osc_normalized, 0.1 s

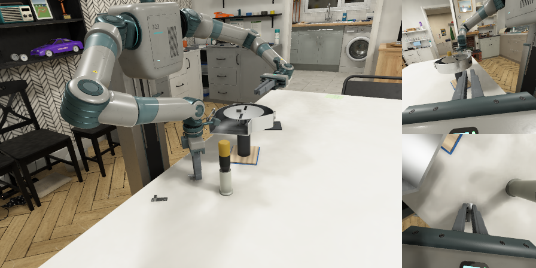R 416 -250 12, 0 1 -100, 70 -71 -1, 15. L 458 218 201, -17 -97 -15, -98 17 0, 10. Base. Camera 925 -927 563, -52 74 -42, 83 55 -8

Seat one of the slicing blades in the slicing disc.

[0.000, -0.002, 0.004, 0.000, 0.000, 0.000, 0.77, 0.000, 0.000, 0.000, 0.000, 0.000, 0.000, 0.84, 0.000, 0.000, 0.000]
